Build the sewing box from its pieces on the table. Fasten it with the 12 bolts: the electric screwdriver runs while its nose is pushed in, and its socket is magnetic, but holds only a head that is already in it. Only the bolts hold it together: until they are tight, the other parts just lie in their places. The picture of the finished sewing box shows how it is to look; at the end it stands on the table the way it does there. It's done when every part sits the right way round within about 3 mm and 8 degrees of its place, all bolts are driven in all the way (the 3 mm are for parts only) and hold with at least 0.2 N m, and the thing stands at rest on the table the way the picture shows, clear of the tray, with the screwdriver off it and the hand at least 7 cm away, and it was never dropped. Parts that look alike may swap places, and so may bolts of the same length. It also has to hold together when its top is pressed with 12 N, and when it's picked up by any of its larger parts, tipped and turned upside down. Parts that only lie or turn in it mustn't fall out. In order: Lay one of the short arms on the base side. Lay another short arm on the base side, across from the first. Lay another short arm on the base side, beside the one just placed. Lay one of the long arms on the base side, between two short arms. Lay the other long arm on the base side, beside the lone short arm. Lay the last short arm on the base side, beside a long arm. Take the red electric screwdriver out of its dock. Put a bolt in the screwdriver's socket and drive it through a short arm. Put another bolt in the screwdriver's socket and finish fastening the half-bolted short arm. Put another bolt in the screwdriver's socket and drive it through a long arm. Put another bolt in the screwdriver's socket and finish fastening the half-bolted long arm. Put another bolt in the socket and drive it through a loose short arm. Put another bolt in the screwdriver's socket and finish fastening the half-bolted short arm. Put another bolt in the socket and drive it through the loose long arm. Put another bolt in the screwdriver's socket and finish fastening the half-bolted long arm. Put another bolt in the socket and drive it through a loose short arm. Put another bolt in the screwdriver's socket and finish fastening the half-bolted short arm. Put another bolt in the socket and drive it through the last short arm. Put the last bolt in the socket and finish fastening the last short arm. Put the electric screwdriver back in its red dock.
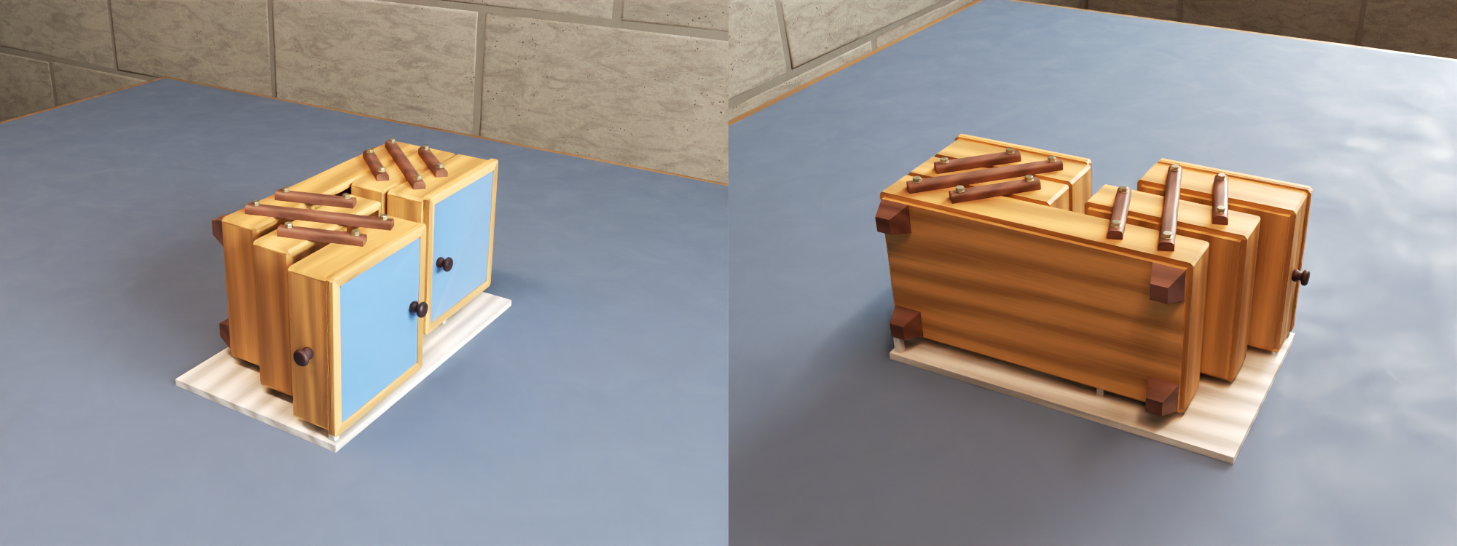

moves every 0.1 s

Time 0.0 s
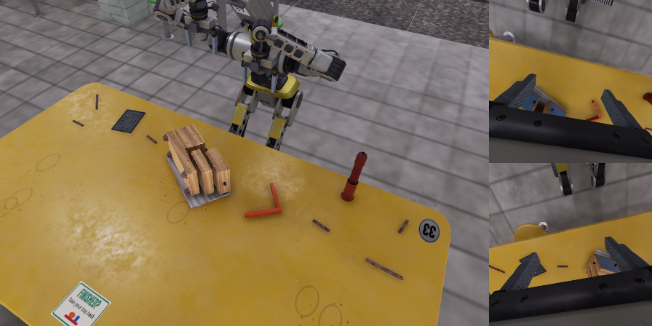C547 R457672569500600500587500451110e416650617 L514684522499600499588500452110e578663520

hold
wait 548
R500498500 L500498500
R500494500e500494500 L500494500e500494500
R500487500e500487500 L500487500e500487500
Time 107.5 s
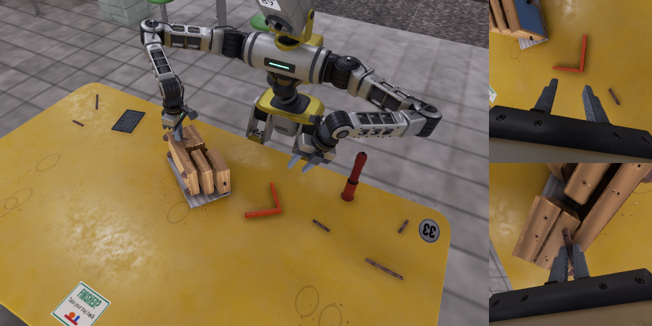C547 R439714483499600500468500405010e416645549 L542699428462592510592538504042e631660444

L529540480505477486500
L529541480503476487500
L529540481501476487500
L528540482501476487500
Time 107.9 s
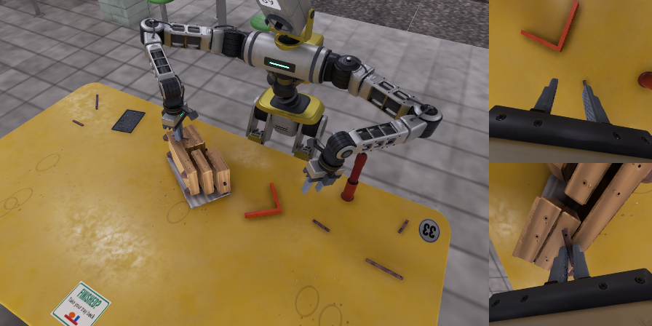C547 R439715483499600500468500405010e415645549 L555716420478598503591519538042e633662446

L527540481501476487500
L526540481500476487500
L525539483500477488500
L521535487500481491500
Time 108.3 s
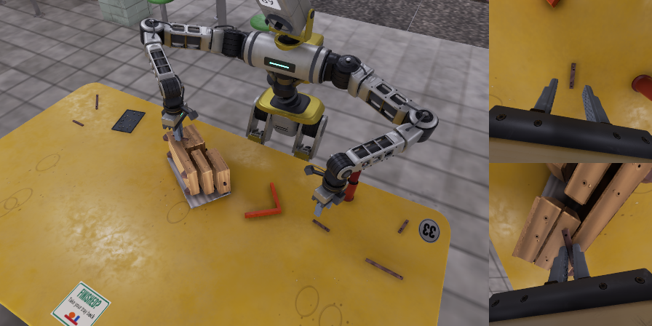C547 R439714483499600500468500405010e415645549 L566733412495600500574504567042e632666445

L516529490500486493500
L510520494500492495500
L505512497
L502505499499499500500
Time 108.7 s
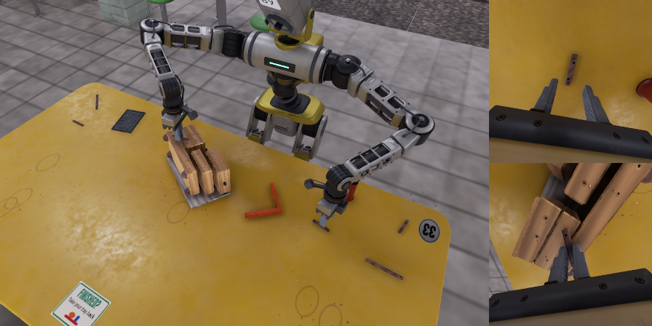C547 R439714483499600500468500405010e415645549 L570741410501600500567500574042e630669444

L500502500
Le499496499
hold
hold
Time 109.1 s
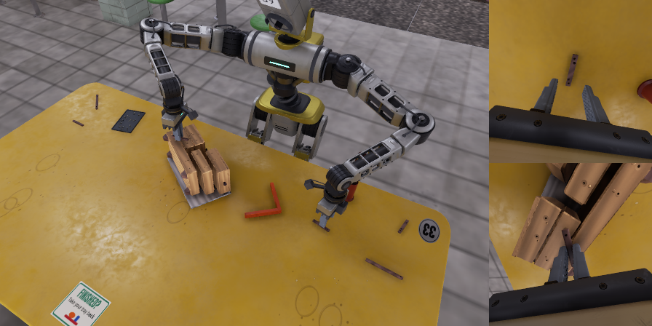C547 R439714483499600500468500405010e415644549 L570741410501600499567500575042e630668444

hold
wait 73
R500502500 L501503499
R500504501 L501507499500500500478
R500506501 L501512498
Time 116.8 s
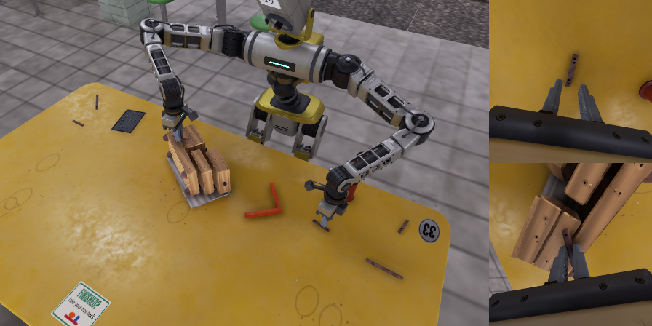C547 R439716483499600500468500405010e415645549 L570743410501600499567500575020e630668444

R500508501 L502516497
R501507501 L503518497
R501506500 L502518498
R500505499 L501513499
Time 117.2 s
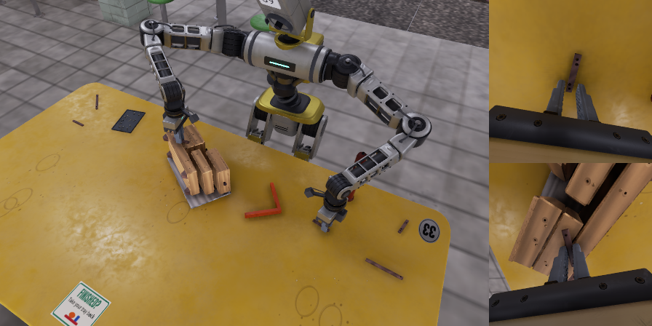C547 R440718483499600500468500405010e415646549 L571751409501600499567500574020e629671444

R499504499 L500509500
R500503500 L500505499
L500503500
L500502500
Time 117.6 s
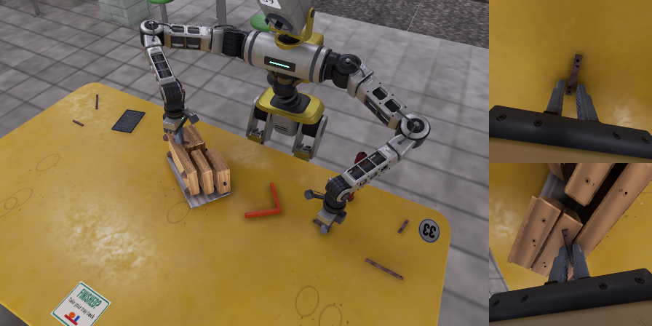C547 R440719483499600500468500405010e415646549 L571753409501600499567500574020e628672444

R500503500
hold
L500500500500500500480
hold
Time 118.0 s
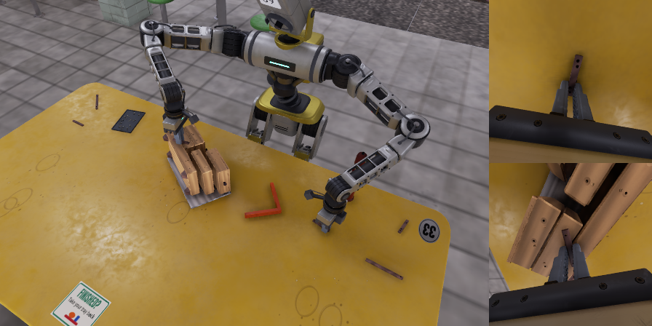C547 R440719483499600500468500405010e415646549 L571753409501600499567500574010e628672444

L500500500
hold
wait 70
R500503500500500500514
R500503500500500500509 L499497499
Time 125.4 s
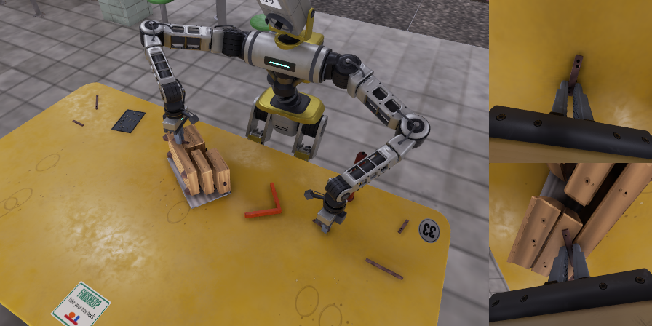C547 R439719483499600500468499405014e415646549 L571753409501600499567500574010e628672444

L499493499
L499486501501499500500
R500503500 L498480502502497501500
R500500500 L495476504504493505500
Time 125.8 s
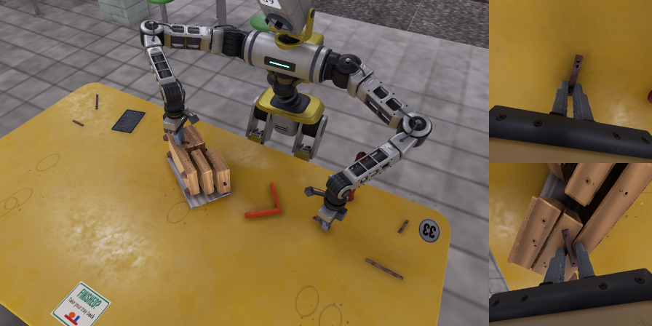C547 R440719483499600500468500405019e415646548 L570747409500600500565500576010e629670444

R500497501 L491475507507489508500
R502489499499499499500 L487475510510484511500
R507481496498497497513 L486475513512480513500
R516479490495492493500 L486476514513479514500
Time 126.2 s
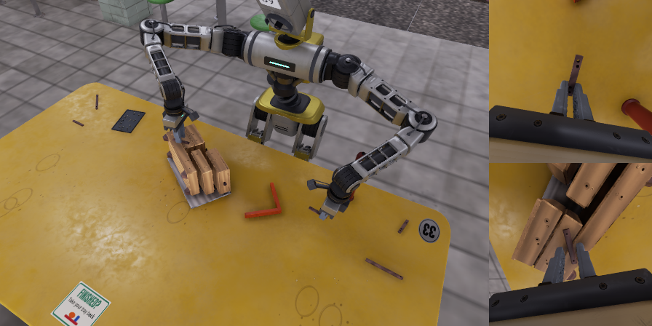C547 R441715483501600499470499405032e415645549 L565736413483598511547498588010e633667446

R525482485491488489500 L485476513513479514500
R533485481489484485500 L484476512515479514500
R538487480487481483500 L485476513517480513500
R541487478485481483500 L485476513518482511500
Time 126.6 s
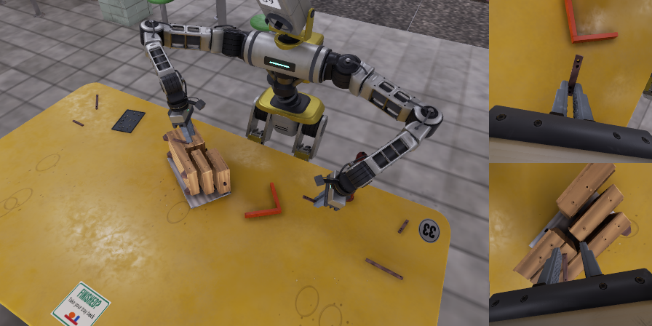C547 R454708475523596486491488401032e415646549 L559726419459588523519484597010e637666450

R541487478484481483500 L484475512519482511500
R540487477482482484500 L485475512520483511500
R539486478480483484500e500510494 L486475513522484510500
R539485478478484485500 L486474513523485509500
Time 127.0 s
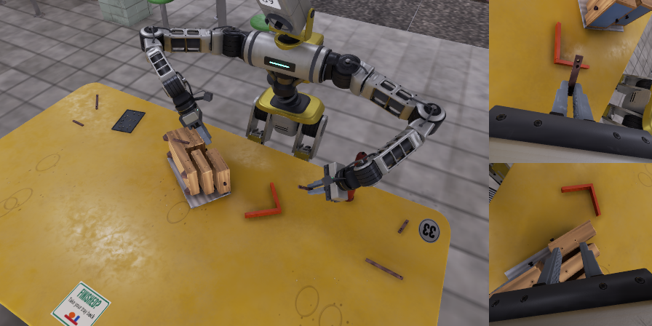C547 R471702465550582473511462408032e415651546 L553715424440572534499457590010e640665452

R539484478477484486500 L485473512524486509500
R540484478476485486500 L485473512524487509500
R541484477475487487500 L486474513524488508500
R540485478475489487500 L486474513525489508500
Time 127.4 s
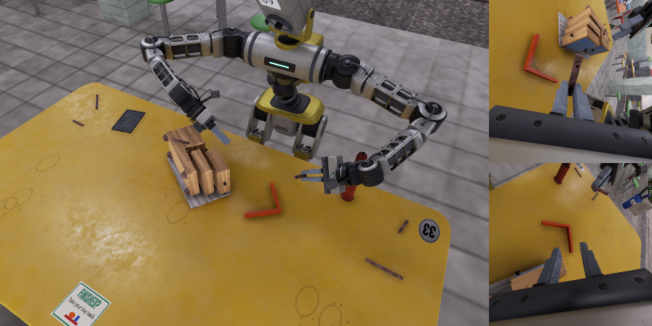C547 R489695456571558461519430431032e416659541 L546704430424550542490428568010e641665454

R539485479474490488500 L486474511526491507500
R537484479473492489500e509532481 L487474511527493507500e499499499
R536483479473494489500 L487473511527495507500
R536484480473495489500 L488472511526496507500
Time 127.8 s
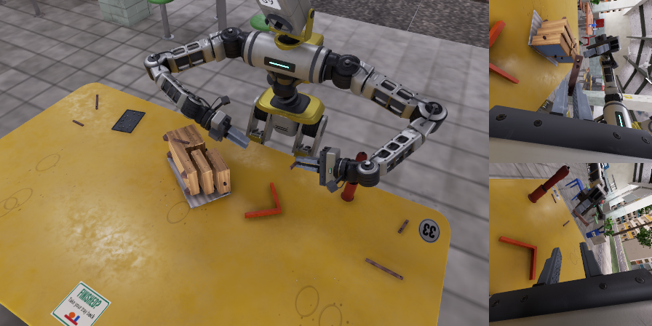C547 R505688447584528454512407465032e419672533 L541692435415524547493406534010e641665454

R536486481474496490500 L487474512525496506500
R533488483478497492500 L486479511521497505500
R529491486484498494500 L486484510515498504500
R521495490491499496500 L487491507509498503500
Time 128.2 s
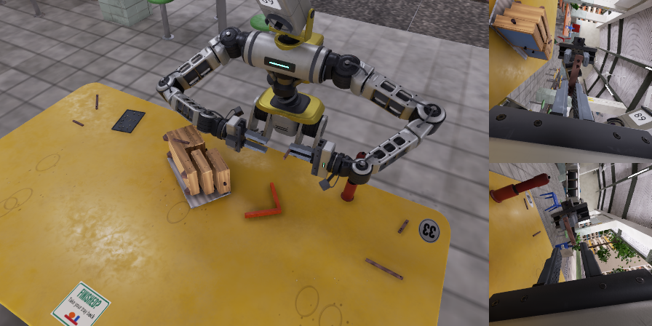C547 R519683439589503454501400496032e430690524 L535683439412503548499400504010e641667453

R513498494496500498500 L491496505
R506499498e505506496 L495499503
R502500500 L498500501
hold
